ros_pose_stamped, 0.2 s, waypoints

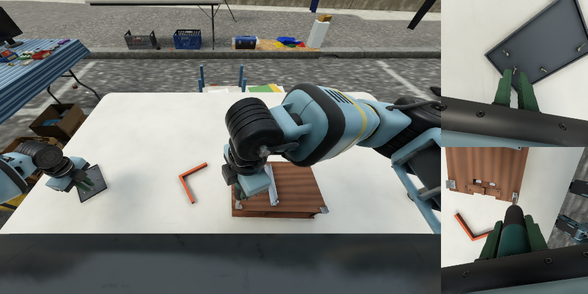R 320 -51 239, 1 -2 -100, -92 -39 0, 33. L 413 514 40, -1 0 -100, 99 -15 -1, 11. Base. Camera 153 0 614, 62 0 -78, 0 -100 0
right_pose: {position: {x: 0.3200, y: -0.0512, z: 0.2393}, orientation: {x: 0.833, y: -0.553, z: 0.010, w: 0.005}}
right_gripper: {position: 0.0326}
left_pose: {position: {x: 0.4132, y: 0.5142, z: 0.0396}, orientation: {x: -0.758, y: -0.652, z: 0.004, w: 0.005}}
left_gripper: {position: 0.0113}
base: {forward: 0.0000, left: 0.0000, turn_left: 0.000}

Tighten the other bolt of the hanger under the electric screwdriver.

right_pose: {position: {x: 0.3198, y: -0.0510, z: 0.2403}, orientation: {x: 0.833, y: -0.553, z: 0.010, w: 0.005}}
right_gripper: {position: 0.0000}
left_pose: {position: {x: 0.4131, y: 0.5143, z: 0.0396}, orientation: {x: -0.758, y: -0.652, z: 0.004, w: 0.005}}
base: {forward: -0.0001, left: 0.0002, turn_left: 0.000}
